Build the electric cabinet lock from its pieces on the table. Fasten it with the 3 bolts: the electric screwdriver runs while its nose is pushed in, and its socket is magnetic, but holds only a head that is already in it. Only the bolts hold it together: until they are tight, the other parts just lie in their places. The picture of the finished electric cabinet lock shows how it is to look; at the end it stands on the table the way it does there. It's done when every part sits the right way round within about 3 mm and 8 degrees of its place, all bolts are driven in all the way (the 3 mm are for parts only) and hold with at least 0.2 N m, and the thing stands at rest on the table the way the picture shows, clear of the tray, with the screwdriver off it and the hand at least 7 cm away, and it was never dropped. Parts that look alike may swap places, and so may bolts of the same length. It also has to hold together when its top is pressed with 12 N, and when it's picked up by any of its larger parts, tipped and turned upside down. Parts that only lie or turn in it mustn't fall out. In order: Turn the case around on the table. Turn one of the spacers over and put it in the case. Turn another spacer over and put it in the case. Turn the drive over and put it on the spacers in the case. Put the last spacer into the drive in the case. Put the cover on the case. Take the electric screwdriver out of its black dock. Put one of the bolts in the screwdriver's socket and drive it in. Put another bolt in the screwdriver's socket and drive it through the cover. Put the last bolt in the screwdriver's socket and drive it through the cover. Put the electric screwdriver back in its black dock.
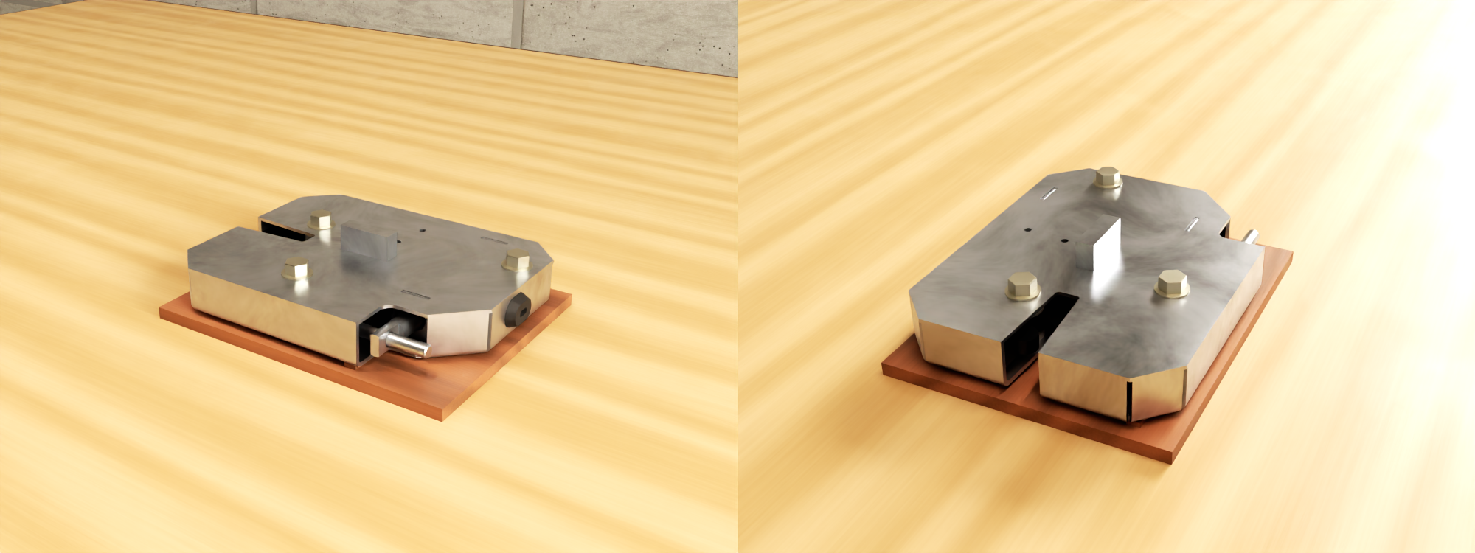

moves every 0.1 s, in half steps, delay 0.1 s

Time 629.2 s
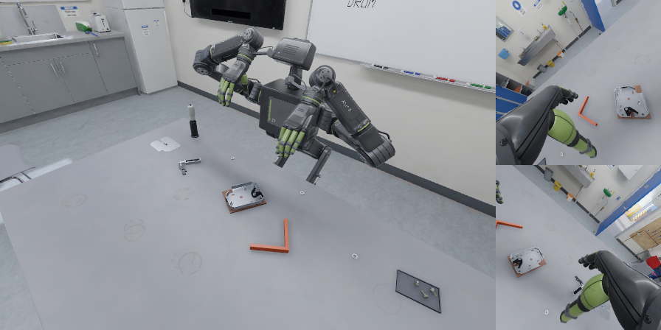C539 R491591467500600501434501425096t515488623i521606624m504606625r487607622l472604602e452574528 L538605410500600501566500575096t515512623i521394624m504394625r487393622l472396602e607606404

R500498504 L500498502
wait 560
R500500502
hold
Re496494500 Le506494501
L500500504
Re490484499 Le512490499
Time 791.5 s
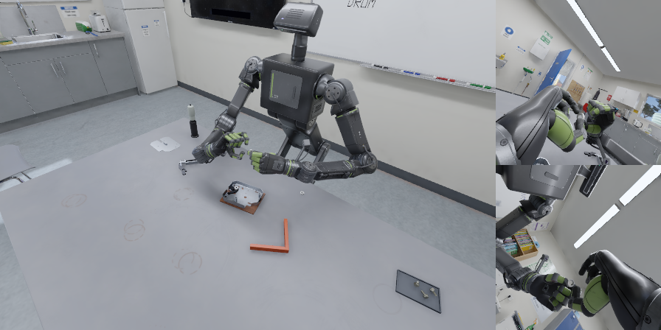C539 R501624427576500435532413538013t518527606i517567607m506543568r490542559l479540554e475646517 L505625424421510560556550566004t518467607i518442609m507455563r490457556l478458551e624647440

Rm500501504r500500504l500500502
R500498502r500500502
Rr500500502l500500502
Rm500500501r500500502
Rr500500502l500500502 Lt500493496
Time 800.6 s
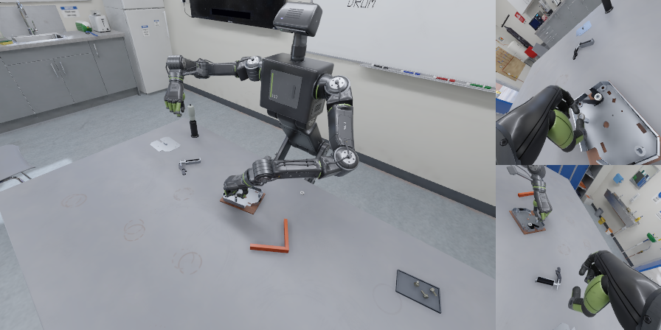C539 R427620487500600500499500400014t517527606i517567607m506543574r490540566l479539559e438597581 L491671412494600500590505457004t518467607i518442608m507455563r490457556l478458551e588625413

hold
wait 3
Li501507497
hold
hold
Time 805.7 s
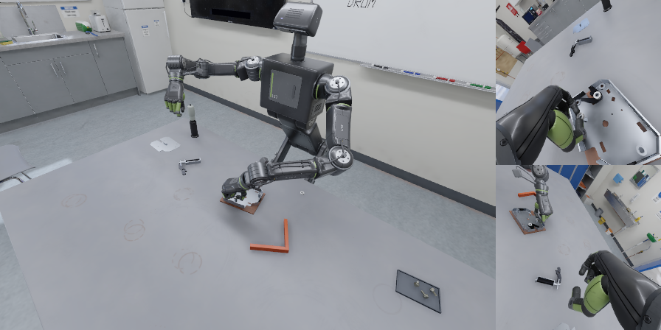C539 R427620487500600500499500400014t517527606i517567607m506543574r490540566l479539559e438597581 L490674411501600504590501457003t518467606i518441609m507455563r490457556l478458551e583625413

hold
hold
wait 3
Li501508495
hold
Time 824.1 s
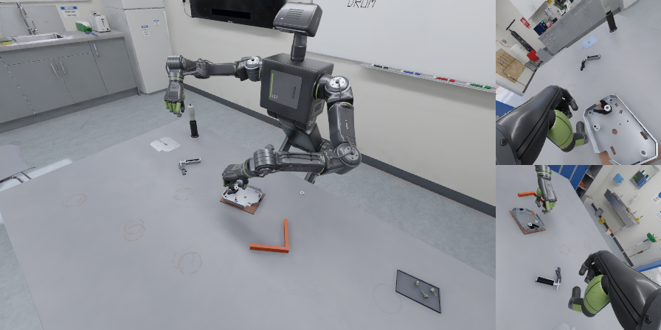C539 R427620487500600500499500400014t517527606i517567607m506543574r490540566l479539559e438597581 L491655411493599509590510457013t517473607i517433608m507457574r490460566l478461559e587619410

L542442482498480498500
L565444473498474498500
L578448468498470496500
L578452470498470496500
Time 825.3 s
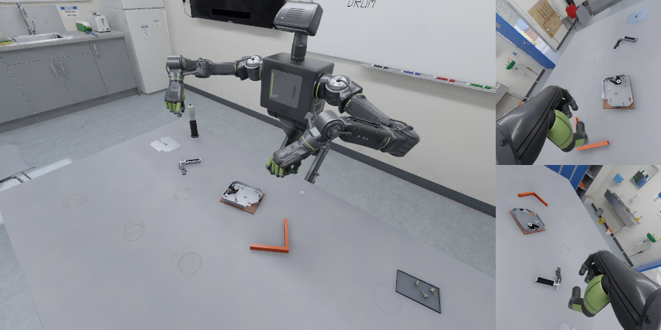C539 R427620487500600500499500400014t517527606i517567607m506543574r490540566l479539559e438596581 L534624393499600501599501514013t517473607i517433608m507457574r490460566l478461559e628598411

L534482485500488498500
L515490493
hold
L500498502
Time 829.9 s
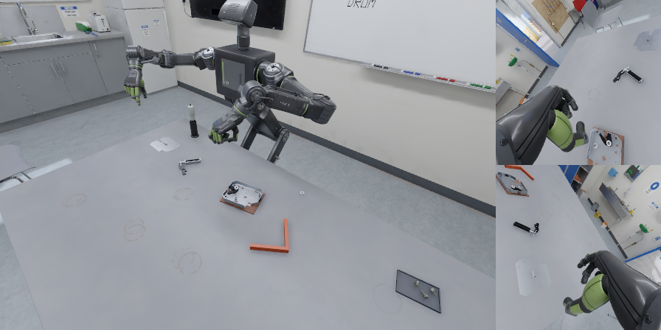C539 R366620529500600500499500400065t518502624i520598626m505566618r490540566l479539559e377596623 L481620431500600501597500524013t517473607i517433608m507457574r490460566l478461559e573595456

Rt498494498m501515499
hold
hold
hold
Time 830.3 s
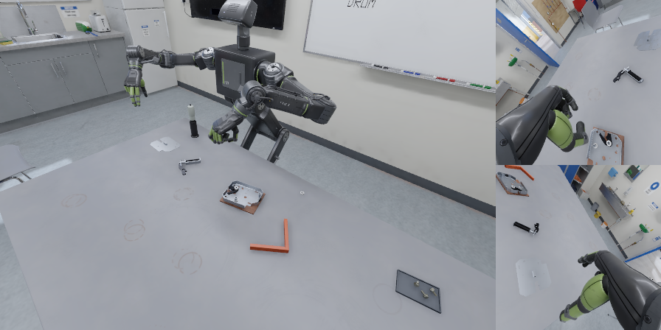C539 R366620529500600500499500400096t516488623i523606624m506606625r490540566l479539559e377596623 L481620431500600501597500524013t517473607i517433608m507457574r490460566l478461559e573595456

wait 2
Lt500501501i500499502m500500501
Lt501507510i500490512m499498514
Lt501521517i500475517m498488534
Lt500531515i504467513m499458547
Lt500531506m501445535
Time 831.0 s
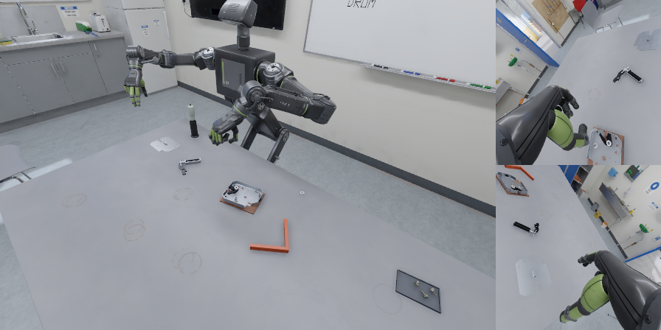C539 R366620529500600500499500400096t516488623i523605624m506606625r490540566l479539559e377596623 L481620431500600501597500524028t518481617i517421621m506455590r490460566l478461559e573595456

Lt498519500i506489500m502451516
Lt498509498i504495498m501472502
Lt498503499
hold
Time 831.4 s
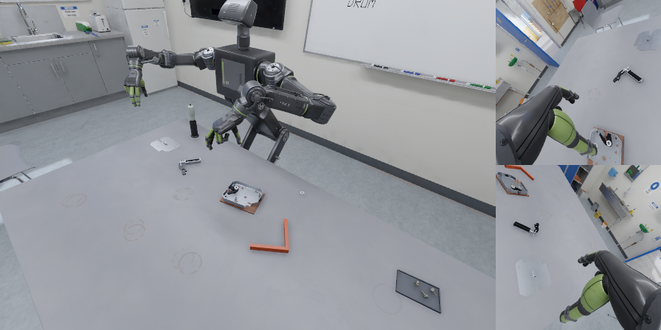C539 R366620529500600500499500400096t516488623i523605624m506606625r490540566l479539559e377596623 L481620431500600501597500524096t516511623i523398625m506397625r490460566l478461559e573595456

Lm500499500
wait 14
R506500497t499513502i501491501m500492500
R524504482500498500500t499518502i501486501m500487500
R546512465500496500500t500517501i500487500m500487500
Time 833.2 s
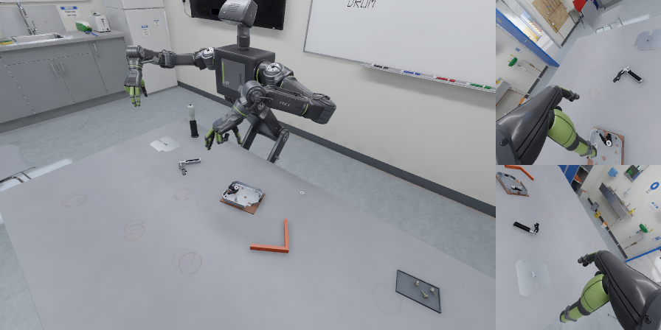C539 R367620529500600500499500400096t515490623i523603625m506605625r490540566l479539559e377596623 L481620431500600501597500524096t515512623i523398625m506393625r490460566l478461559e573595456

R568518449502494500500t500512500i500489500m500487500
R585520438502492500500t500513500i500488500m500488500
R589520437502492500500t500515500i500488500m500488500
R587520439500494500500i500488500m500488500
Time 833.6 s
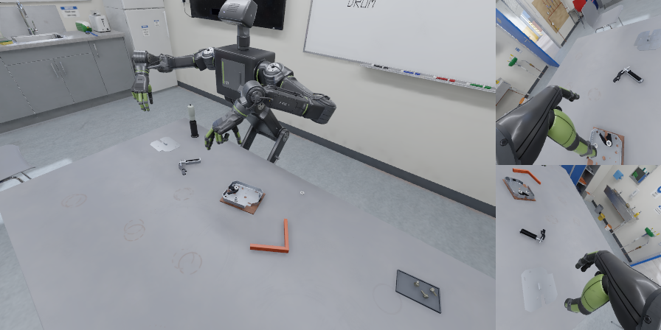C539 R380624518500600501503501400062t515510624i524586626m506587625r490540566l479539559e375601613 L481620431500600501597500524096t515512623i523398625m506393625r490460566l478461559e573595456

R587518437500494500500t500503500i500495500m500489500
R587516437500492500500t500502500i500495500m500495500
R587516435500492502500t500498500i500499500m500501500
R587518435502492500500t501509498i499494499m500497499r500500499l500500499e512514405
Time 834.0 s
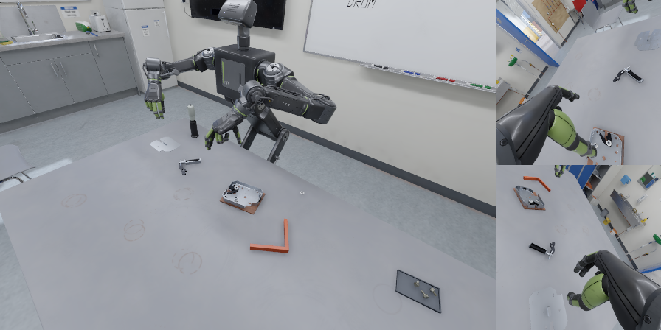C539 R400628504500600502509502400040t515519625i524575625m506574625r490540566l479539559e375606595 L481620431500600501597500524096t515512623i523398625m506393625r490460566l478461559e573595456

R587518435502494500500t502521495i499489498m500490497r500500497l500500497
R589518435500494500500t502527492i499486497m500486496
R589520437500492500500t499493502i501503501m500501502r500500501l500500501
R582528442500492500500m500506503l500500502
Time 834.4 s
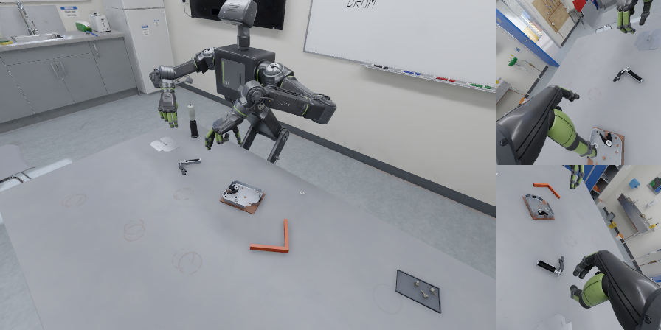C539 R419633490500600504514504401013t517538620i523564624m506566622r490540564l479540557e379609574 L481620431500600501597500524096t515512623i523398625m506393625r490460566l478461559e573595456

R573546453500494500500
R562566464500494500500l500500501
R540584478500492500500t500498500m500501500
R517594490500492500500
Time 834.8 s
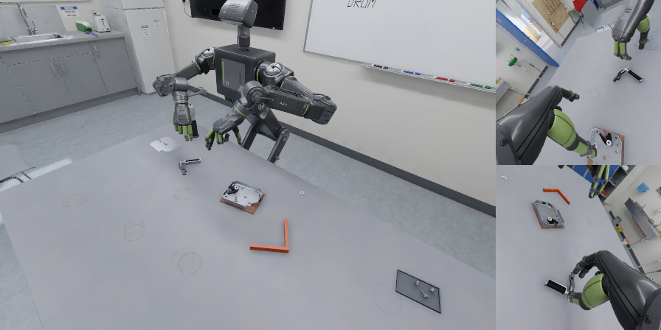C539 R436643478499600505519505402036t515522625i524572626m506572625r490540566l479539559e388615559 L481620431500600501597500524096t515512623i523398625m506393625r490460566l478461559e573595456

R504600496500494500500e512540515
R498594502500494500500
R497574506
R499548506498498500500
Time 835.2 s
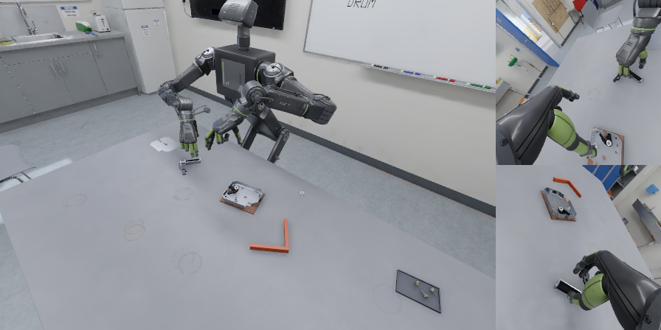C539 R438665477498600506524506403036t515521625i524572626m506572625r490540566l479539559e391624561 L481620431500600501597500524096t515512623i523398625m506393625r490460566l478461559e573595456

R500522504
hold
hold
hold
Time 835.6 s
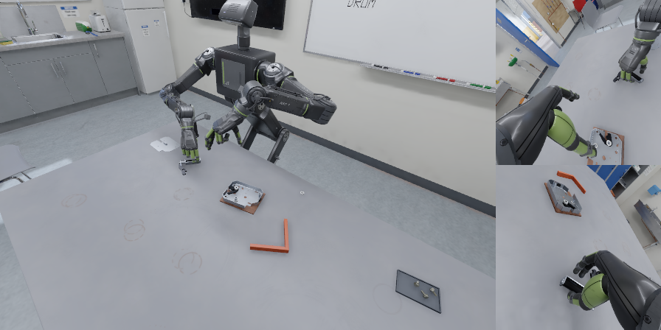C539 R438672477499600505525505403036t515521625i524572626m506572625r490540566l479539559e392627563 L481620431500600501597500524096t515512623i523398625m506393625r490460566l478461559e573595456

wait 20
R500502502
R500510502
R502516504498500500500
R502518504
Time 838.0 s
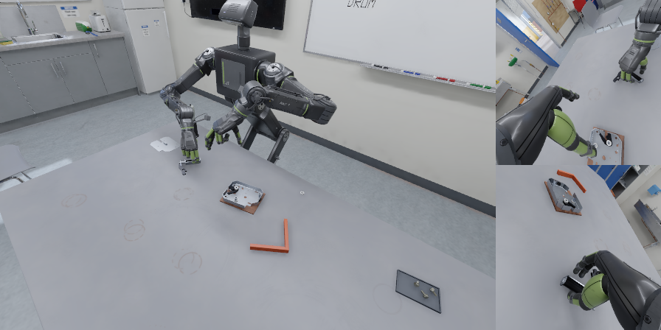C539 R438673477499600505525505403036t515521625i524572626m506572625r490540566l479539559e393628563 L481620431500600501597500524096t515512623i523397625m506393625r490460566l478461559e573595456

R500516504
R498514502
R500510502
R500504502
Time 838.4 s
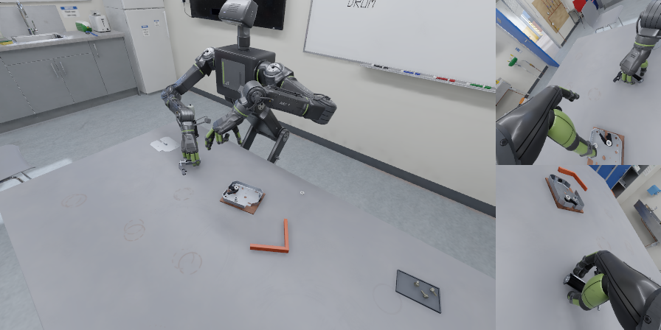C539 R438677477499600505525505403036t515521625i524572626m506572625r490540566l479539559e393629564 L481620431500600501597500524096t515512623i523397625m506393625r490460566l478461559e573595456

hold
Rt500506500i500495500m500495500
Li500497499
Rt500506500i500495500m500495500
Rt500505500i500494500m500495500
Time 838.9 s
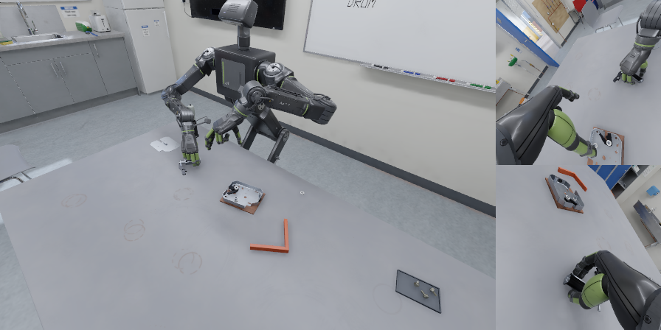C539 R438677477499600504525504403029t515525625i524569626m506569625r490540566l479539559e393630564 L481620431500600501597500524096t515512623i523397625m506393625r490460566l478461559e573595456

Rt500505500i500494500m500495500
Rt500500499i500494500m500495500
Ri500493500m500495500
Ri500493500m500495500
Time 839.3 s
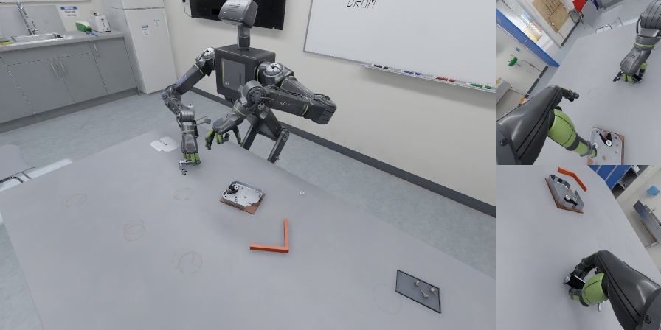C539 R438677477499600504525504403020t515528625i524564626m506563625r490540566l479539559e393630564 L481620431500600501597500524096t515512623i523395625m506393625r490460566l478461559e573595456

Ri500493499m500499499
Rt500504500i499496499m500498499
Rt501514497i498494497m500495497r500500498l500500498
Rt502522494i498491496m499490496r500500497
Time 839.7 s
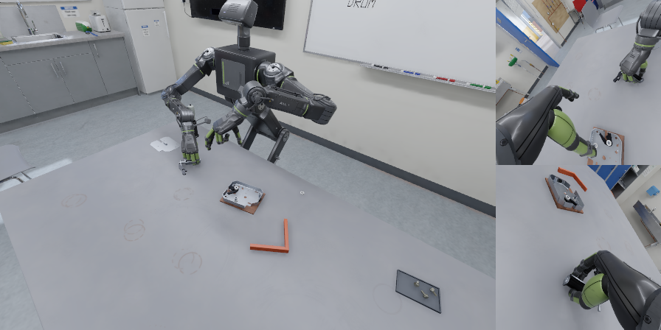C539 R438677477499600504525504403019t515526624i525559626m506560625r490540566l479539559e393630564 L481620431500600501597500524096t515512623i523395625m506393625r490460566l478461559e573595456

Rt503523493i498489496l500500497
Ri498488496m499489496r500500497
Rr500500497l501501498
Rt503522492m500489495l501501498
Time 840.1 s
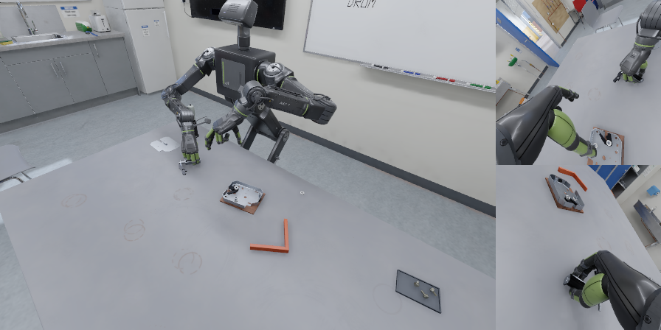C539 R438677477499600504525504403015t515529624i524559625m506559625r490540562l479540556e393630564 L481620431500600501597500524096t515512623i523395625m506393625r490460566l478461559e573595456

Rr500500497l500501498
Rl500500498
Rr500501497l500500498
Rl500500498
Rr500501498
Rr500501498l500501499
Rl500501499
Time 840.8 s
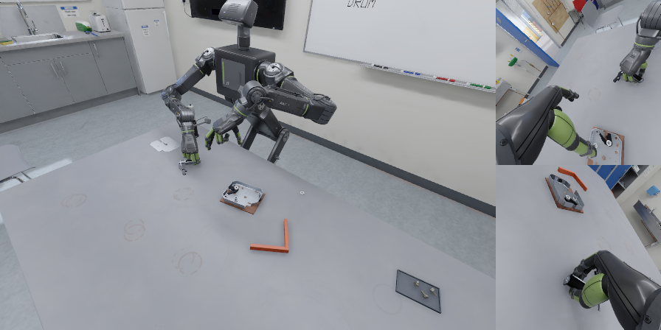C539 R438677477499600504525504403015t515529624i524559625m507559625r490541557l479541552e393630564 L481620431500600501597500524096t515512623i523395625m506393625r490460566l478461559e573595456

Rr499501499
Rr499502499
hold
hold
hold
hold
hold
Ri498489496
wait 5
R500500504500502498500 Lt500492502i500505501m500505500
R500496504501502490500 L493498505504496500500t500482502i500512501m500512500
R498490504500500482500 L487498509508490501500m500512500
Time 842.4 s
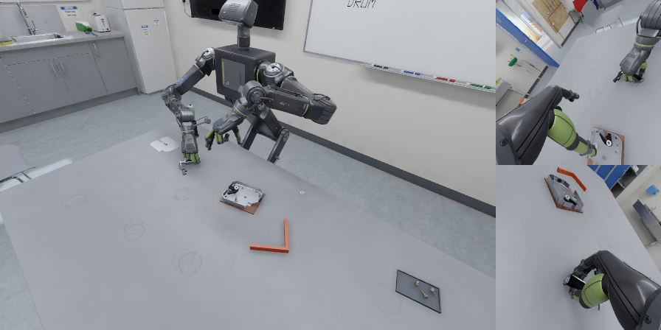C539 R438677477500600504525504403015t515529624i524559625m507559625r490543556l478542551e393630564 L481620431500600501597500524095t515508624i523399626m506396625r490460566l478461559e573595456

R492484503501500472500 L483496512512486499500t500488500i500506499m500512500
R488480503500500466500 L480494514516482500500t500490500i500507499m500512500
R488478501500502462500 L478494514518480500500t500487500i500510500m500512500
R486474499500504462500 L478494514520480500500t500487500i500510500m500512500
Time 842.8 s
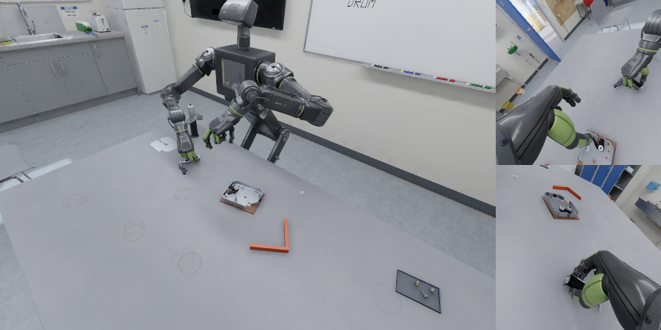C539 R437674477522597505525499403015t515529624i525559625m507559625r490543556l478542551e392630568 L477620433499599512594497535064t515490625i523411626m506413625r490460566l478461559e570596454

R484472498502502462500m498489495 L478494514520480500500i500511500m500512500
R482474498506502464500 L480494514518480500500t500498500i500511500m500505500
R480476498508502465500 L478498516518480500500t500498500i500505500m500505500
R480478498508500463500 L478500516518480500500t500501500m500501500
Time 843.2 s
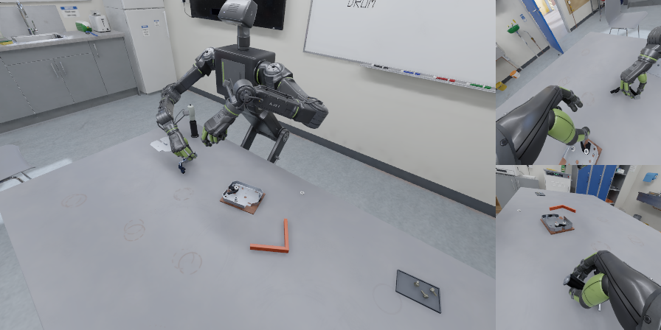C539 R435669476548587507522496403015t515529624i524559625m505559625r490543556l478542551e391631571 L472619436496596526587491548041t515480625i523425626m506424625r490460566l478461559e565597452

R478482498510500463500 L478498516520478500500t500493498i500503499m500505499r500500499l501500499
R478484496510500463500 L478498514520478500500t501483496i500509498m500509498r500500497l501500497
R476486496510500465500 L478498516518480500500t501478495i499512498m500511497
R476488496510500465500 L476496518518480500500t499505501i500499501m500498501r500500501l500500501
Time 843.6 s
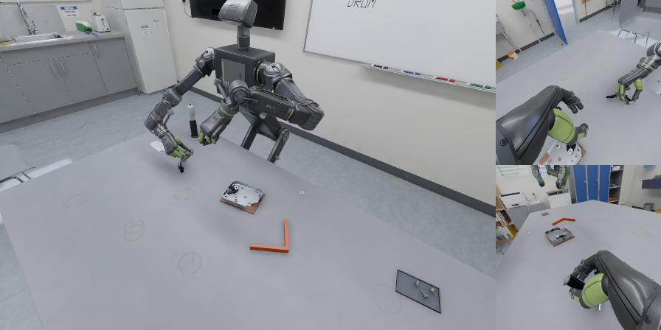C539 R431665475571569513521497402015t515529624i524559625m505559625r490543556l478542551e393632568 L467620440491591540578482560023t516470622i523431624m506432624r490460564l479461558e561599450

R476488496507500467500 L476496518518480502500t499513503
R480490498507500469500 L476498516518480502500
R486480499506502479500 L478498518520480500500r500500501
R494470501507504489500 L480498520520480500500
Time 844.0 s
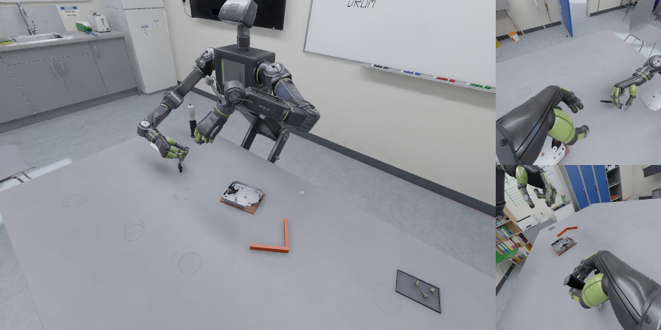C539 R427662474585549517520498402015t515529624i524559626m505559625r490543556l478542551e397633563 L462619443483585550569474568035t515478624i523428626m506428625r490460566l479461559e557600449

R498466502509508489500 L480496518518480500500
R496470502514516483500 L480498518518480500500
R494470501518520480500 L478498516518480500500
R494470501520520478500m500488494e488498521 L476498516520480500500
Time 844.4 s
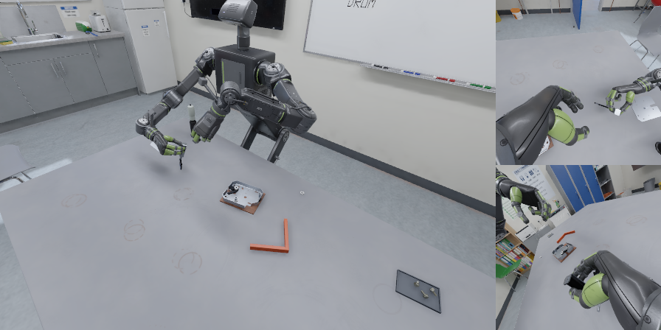C539 R426655474592538513511506401015t515529624i524559626m505559625r490543556l478542551e396633564 L457619447474577559558463573036t515479625i523428626m506428625r490460566l479461559e554601449

R492470501520522478500 L476496516520478500500
R490470501520522478500 L478498516518478500500
R488470503521522476500 L478498518518480500500
R485470505521522476500 L478498518520480500500
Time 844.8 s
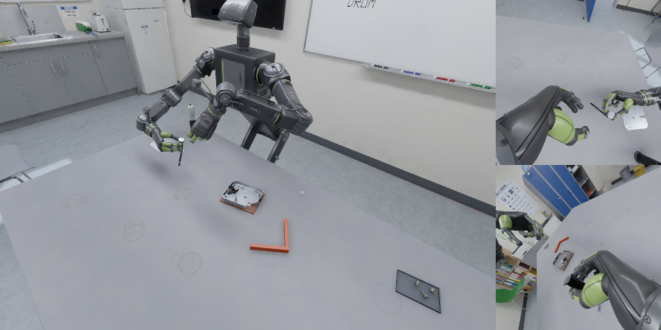C539 R424648473598521502498521402015t515529624i524559626m506559625r490543556l478542551e393633570 L451618450464567565546452575036t515479625i523428626m506428625r490460566l479461559e551603448

R485470505520522478500 L478498518520480500500
R486470503520520478500 L480496518518480502500
R488470503521520476500 L480496520518480502500
R489472505520522478500 L480498518518480500500
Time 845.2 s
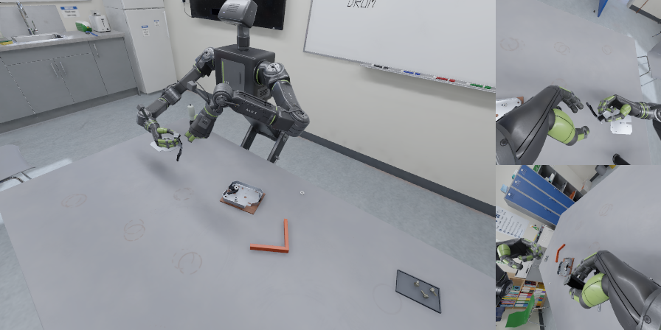C539 R421642473599505488487538408015t515529624i524559626m506559625r490543556l478542551e391633576 L446618453454557568535441573036t515479625i523428626m506428625r490460566l479461559e548605448

R490474503518522478500 L480498518518480500500e490500499
R488476501518522478500 L482498520520480500500
R488476503521522476500 L482498520520480500500
R489474505521520476500 L480502518520480500500
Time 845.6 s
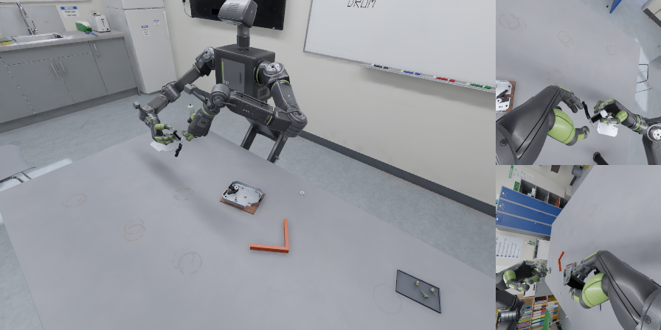C539 R418636472595491471480554418015t514529624i524559625m506559625r490543556l478542551e388632582 L441618457443547568524430568036t515479625i523428626m506428625r490460566l479461559e546605448

R490472503520520478500i498490497e480476522 L478500518518478500500
R488472503520522478500 L480502518518478500500
R490470503521522476500 L484502518516482500500
R492468503521520476500i497489496 L486502519514486501500
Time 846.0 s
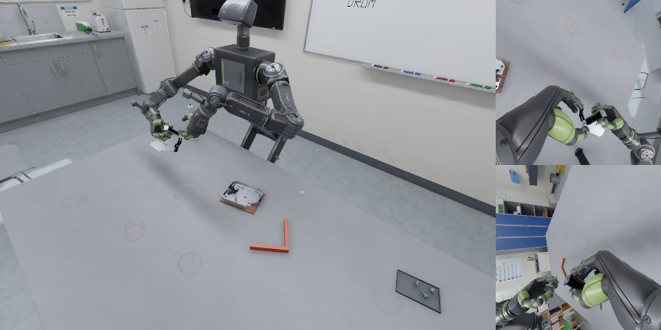C539 R415630472587481454479570432015t515529624i524559626m506559625r490543556l478542551e384627587 L436618460433537564513421560036t515479625i523428626m506428625r490460566l479461559e543607448

R492468503520520478500 L482504518508492501500
R492470503520520478500 L478504522
R494476501518518482500 L473504525
R496482500514514485500 L471506525
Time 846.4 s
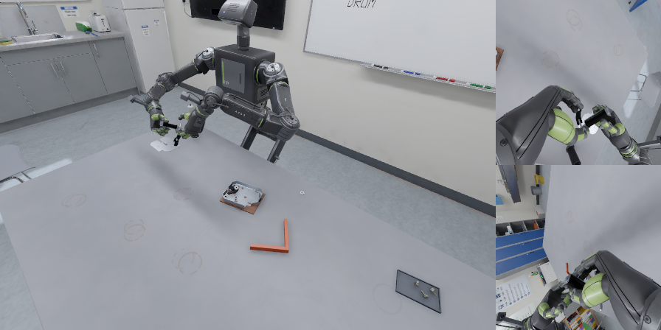C539 R413624471575476438482583447015t514529624i523559626m505559625r490543556l478542551e380620591 L431619465429534562511418557036t515479625i523428626m506428625r490460566l479461559e540609449

R500488500t503522493 L475510524
R502494502502502498500 L480510520
L489506513
hold
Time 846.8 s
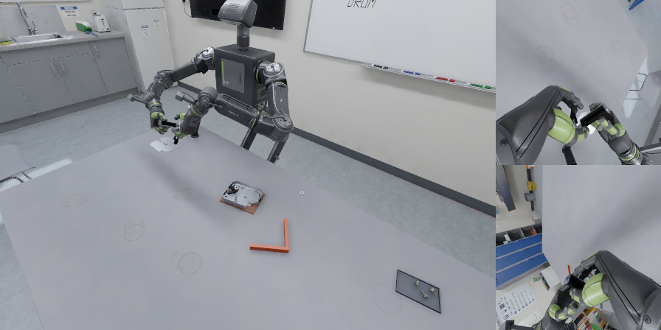C539 R412622471570476433483586451015t514529624i523559626m506559625r490543556l478542551e378616592 L426622469430534562511418557036t515479625i523428626m506428625r490460566l479461559e534611449

hold
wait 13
Rm500487493
hold
hold
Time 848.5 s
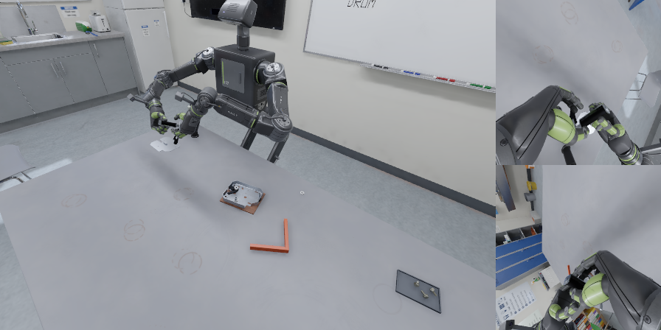C539 R412622471570476433483586451015t514529624i523559626m506559625r490543556l478542551e378616592 L425622469430534562511418557036t515479625i523428626m506428625r490460566l479461559e533612449

Ri499490496m499487494
hold
hold
hold
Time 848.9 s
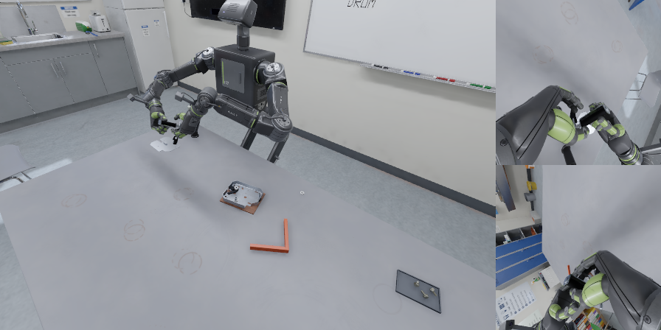C539 R412622471570476433483586451015t514529624i524559626m506560625r490543556l478542551e378616592 L425622469430534562511418557036t515479625i523428626m506428625r490460566l479461559e533612449

Ri498490497
hold
Rt504522493
hold
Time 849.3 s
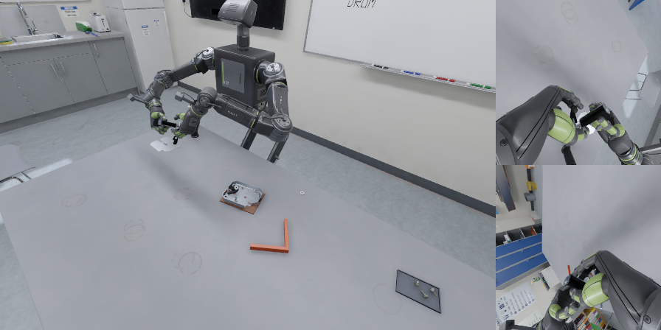C539 R412622471570476433483586451015t514529624i524559626m506560625r490543556l478542551e378616592 L425622469430534562511418557036t515479625i523428626m506428625r490460566l479461559e533612449

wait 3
L502498502
L497504510498498502500
L490510517496496504500
L486512521496494504500
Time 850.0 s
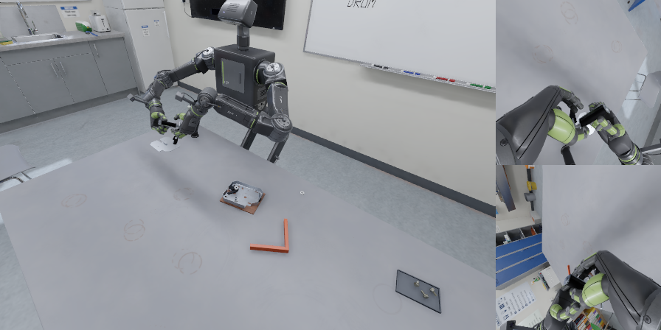C539 R412622471570476433483586451015t514529624i524559626m506560625r490543556l478542551e378616592 L425623470429534561511419558036t515479625i523428626m506428625r490460566l479461559e533612449

Rt505522492 L488508519496494504500
L488506515
L489506511
Rt504522493i498489496 L489506509
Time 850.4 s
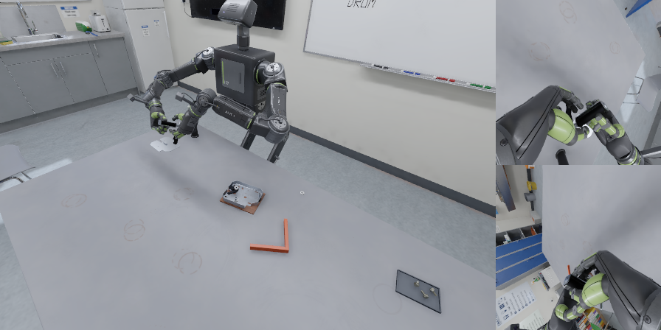C539 R412622471570476433483586451015t515530624i524559626m506560625r490543556l478542551e378616592 L421625473426534558510421560036t515479625i523428626m506428625r490460566l479461559e531614450

L489504511
hold
L500498504
R502496500
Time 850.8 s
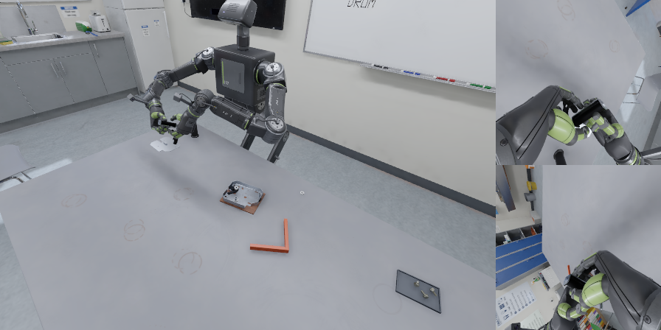C539 R412622471570476433483586451015t514529624i524559626m506560625r490543556l478542551e378616592 L419626475426534558510421560036t515479625i523428626m506428625r490460566l479461559e528615451

Lt500494500i500506500m500505500
hold
Lt500494500i500507500m500505500
Lt500495500i500507500m500505500
Lt500495500i500507500m500505500
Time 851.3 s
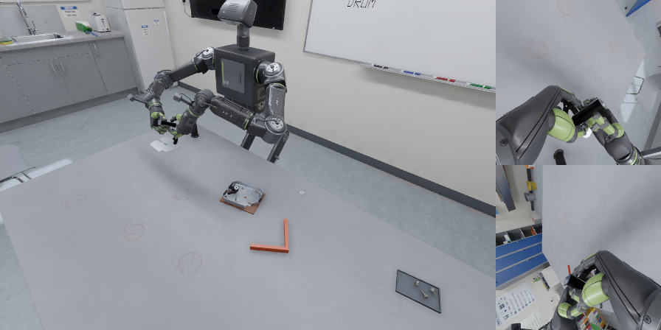C539 R412622471570476433483586451015t514529624i524559626m506560625r490543556l478542551e378616591 L419626475426534558510421560024t515473625i523435626m506433625r490460566l479461559e528615451

Lt500496500i500507500m500505500
Lt500501500i500502499m500505500
Lm500505500
Lt500496499i500505499m500501500
